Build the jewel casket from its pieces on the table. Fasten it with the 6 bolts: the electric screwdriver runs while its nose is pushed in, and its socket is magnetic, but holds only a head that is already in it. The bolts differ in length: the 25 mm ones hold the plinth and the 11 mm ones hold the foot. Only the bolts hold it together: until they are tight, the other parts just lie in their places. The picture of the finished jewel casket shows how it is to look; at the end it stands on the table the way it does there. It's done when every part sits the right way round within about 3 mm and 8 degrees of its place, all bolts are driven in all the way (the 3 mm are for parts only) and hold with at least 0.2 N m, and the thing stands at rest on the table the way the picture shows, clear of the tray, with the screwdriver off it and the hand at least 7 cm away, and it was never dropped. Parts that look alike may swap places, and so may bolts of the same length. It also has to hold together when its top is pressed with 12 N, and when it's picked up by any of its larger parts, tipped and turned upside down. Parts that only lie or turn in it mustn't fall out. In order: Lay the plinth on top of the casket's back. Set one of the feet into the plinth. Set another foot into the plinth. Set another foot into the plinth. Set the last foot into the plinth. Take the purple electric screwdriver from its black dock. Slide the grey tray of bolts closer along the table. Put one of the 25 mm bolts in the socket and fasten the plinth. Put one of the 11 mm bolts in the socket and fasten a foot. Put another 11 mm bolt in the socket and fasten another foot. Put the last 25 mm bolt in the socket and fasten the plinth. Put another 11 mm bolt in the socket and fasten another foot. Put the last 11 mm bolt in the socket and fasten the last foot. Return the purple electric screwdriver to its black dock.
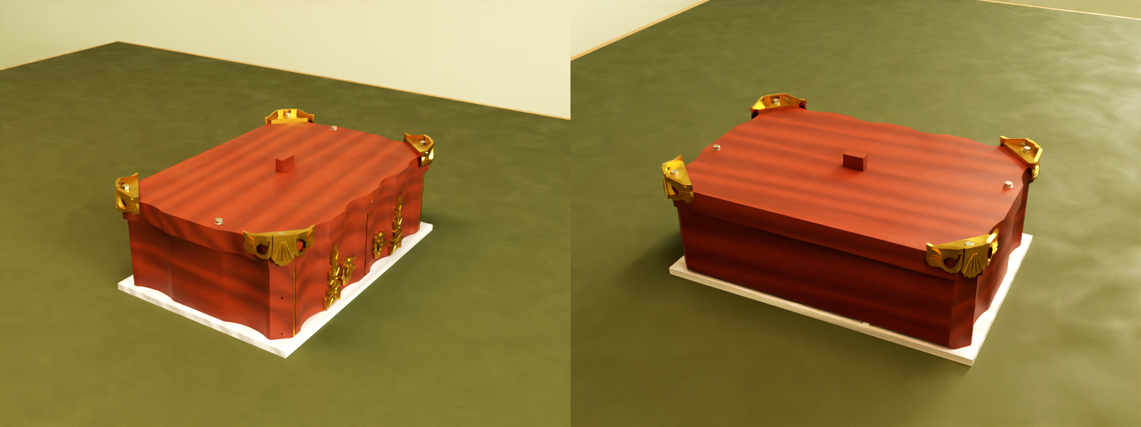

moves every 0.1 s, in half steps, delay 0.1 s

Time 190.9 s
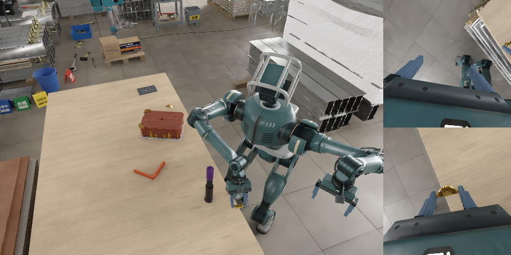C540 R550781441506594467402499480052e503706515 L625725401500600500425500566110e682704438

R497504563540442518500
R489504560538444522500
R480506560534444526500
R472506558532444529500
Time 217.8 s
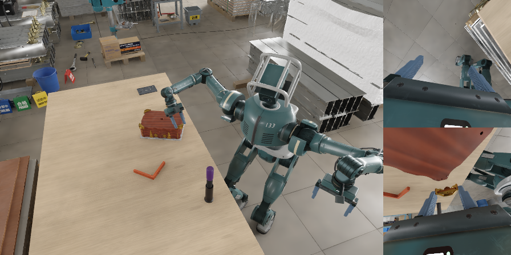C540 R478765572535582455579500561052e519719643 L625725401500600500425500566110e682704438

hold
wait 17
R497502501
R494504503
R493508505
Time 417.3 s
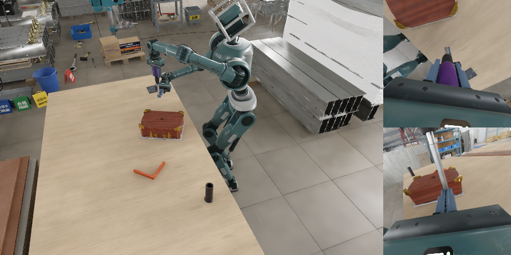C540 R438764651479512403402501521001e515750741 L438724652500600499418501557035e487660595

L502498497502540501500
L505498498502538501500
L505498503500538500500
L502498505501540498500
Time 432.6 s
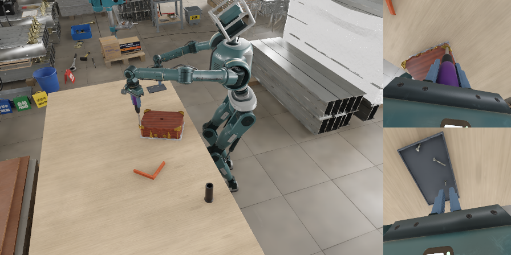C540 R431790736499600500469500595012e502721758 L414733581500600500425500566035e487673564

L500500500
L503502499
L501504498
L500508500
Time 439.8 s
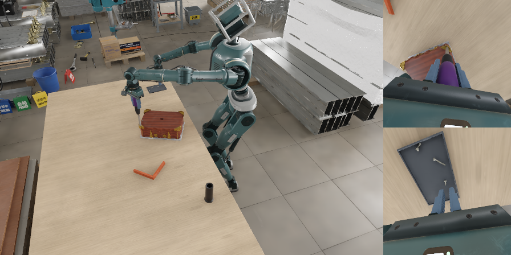C540 R431790736499600500469500595012e502721758 L414735581500600500425500566035e487674564

L502456501
L502466501
L500478500
hold
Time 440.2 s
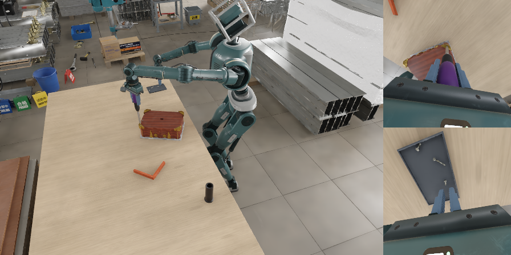C540 R431790736499600500469500595012e502721758 L414729581500600500425500566035e488672564

hold
L500498500
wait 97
R498502499
R497504498
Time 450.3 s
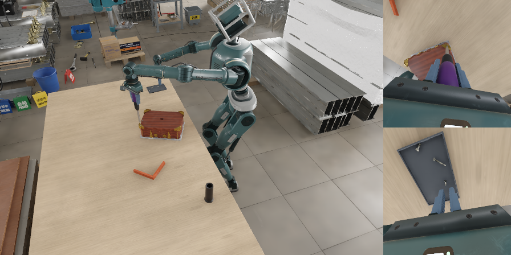C540 R431790736499600500469500595012e502721758 L414727581500600500425500566035e488671565

R492506498
R490506497500498500500
R491508495
R494508499
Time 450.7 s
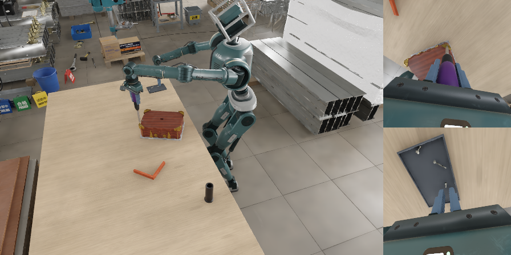C540 R429791736499600500469500595012e500722757 L414727581500600500425500566035e488671565

R496510500
R498510499
R500512500
R502512501
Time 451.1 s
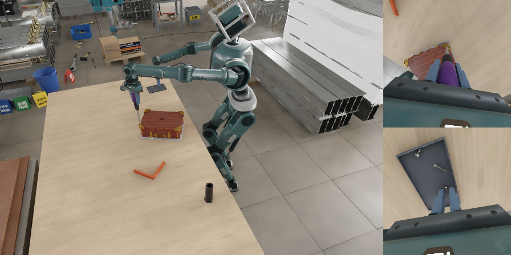C540 R428793735499600500469500595012e499723755 L414727581500600500425500566035e488671565

R502512501
R500500500
hold
hold
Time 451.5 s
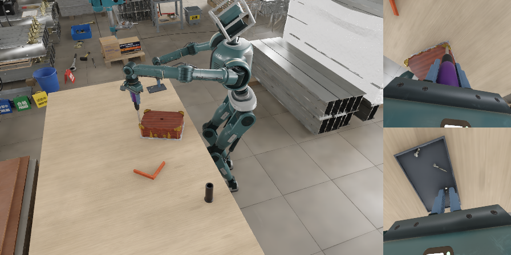C540 R428794735499600500469500595012e499723755 L414727581500600500425500566035e488671565

hold
hold
hold
R502500501500500500495
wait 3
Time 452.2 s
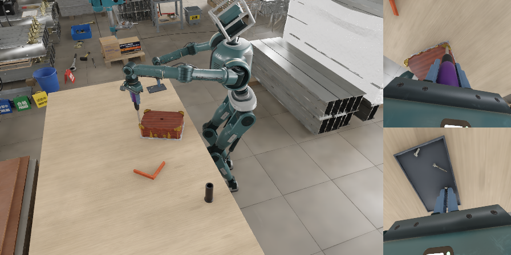C540 R428794736499600500469500595004e499723755 L414727581500600500425500566035e488671565

hold
R498500499
R495500497
R492500498
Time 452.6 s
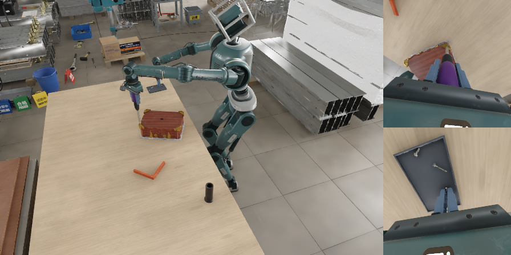C540 R428794736499600500469500595004e499723755 L414727581500600500425500566035e488671565

R494500499500500500495
hold
hold
hold
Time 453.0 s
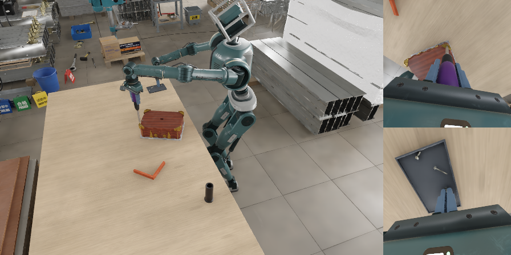C540 R427794735499600500469500595002e498723754 L414727581500600500425500566035e488671565

hold
hold
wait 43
R500484496499498502500 L506494517
R500462491498496503500 L513490537
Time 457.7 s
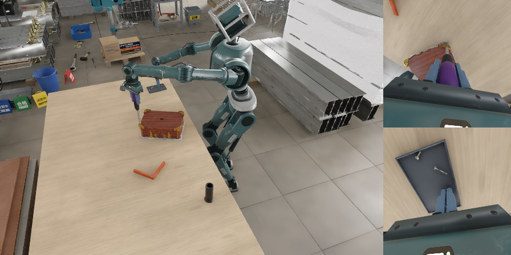C540 R427794735499600500469500595001e498723754 L414727581500600500425500566035e488671565

R500452463493488517500 L520486562
R504458429486476533500 L526486579
R507468403478466543500 L530488593
R508470392472460546500 L532490601
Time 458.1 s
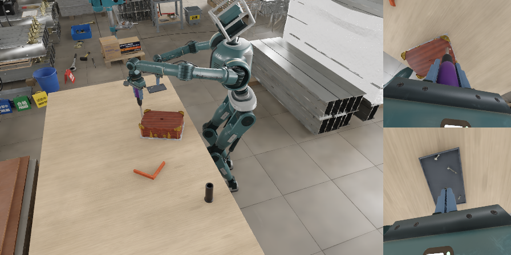C540 R427786727487599494460500592001e503721759 L418725593500600500425500566035e488668566

R510474386467460546500 L532496601
R512478385464460544500 L533500599e495484536
R514482386460460542500 L533504597
R516484383457458540500 L533508599
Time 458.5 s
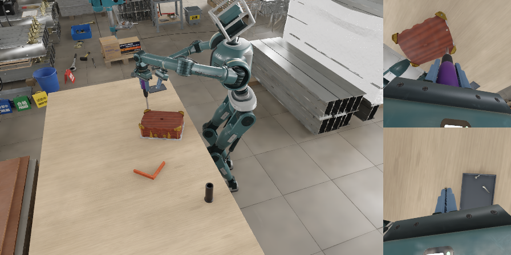C540 R429780704461586466435501576001e511723765 L425724614500600500425500566035e487665572

R517486385454460536500 L531512596
R518486388453460533500 L530518593
R516490394454462529500e511572453 L527520582
R518492395454462524500 L524520571
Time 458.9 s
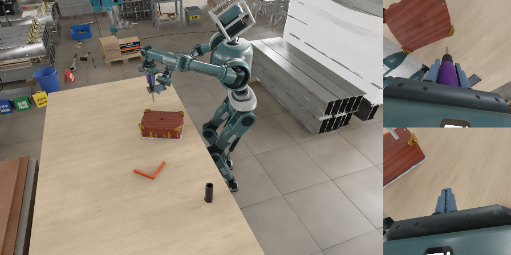C540 R433777679457558430415502553001e515731762 L432727634500600500425500566035e485665582

R520496401454464520500 L519520557
R520496412458470517500 L513518542
R518500428465476513500 L508512527e499500522
R515502444473482508500
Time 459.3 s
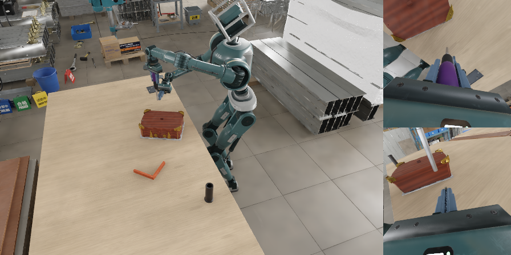C540 R436776659472525408405502530001e516749746 L436732647500600500425500566035e484667590

R510502466484488505500 L501498503
R504502484
hold
hold
